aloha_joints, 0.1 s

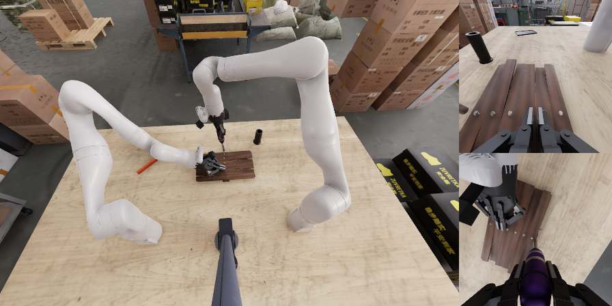R joints 21 43 -39 75 29 76 48, 458 1 189, -2 -10 -99, 94 34 -5, 33. L joints -21 69 -48 134 38 -19 53, 340 10 50, 0 -82 -57, -100 0 0, 6. Camera -89 -5 814, 56 -4 -83, -7 -100 0
[-0.366, 1.201, -0.836, 2.346, 0.659, -0.326, 0.927, 0.07, 0.372, 0.752, -0.684, 1.316, 0.508, 1.334, 0.834, 0.38]

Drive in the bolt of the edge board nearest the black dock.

[-0.368, 1.203, -0.837, 2.345, 0.662, -0.325, 0.928, 0.09, 0.372, 0.750, -0.685, 1.314, 0.508, 1.337, 0.834, 0.27]
